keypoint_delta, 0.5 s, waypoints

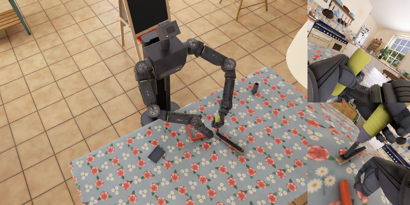R 295 1716 958, 12 99 -7, 85 -14 -51, 0, tips 14 34 90, 16 42 91, 5 38 53, -9 36 47, -19 35 43. L 309 1575 977, -89 20 -41, -39 15 91, 0, tips 13 -36 101, 18 -40 104, 5 -35 101, -10 -38 103, -24 -41 91. Base. Camera 2513, -5 80 60, 100 6 0

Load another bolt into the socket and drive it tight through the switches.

R499500499497501503505500499t501505498i501496498r500500500l500500500 L498504500499497501499498501t502478489i497525484m499503498r500500500l501505498 B500500500
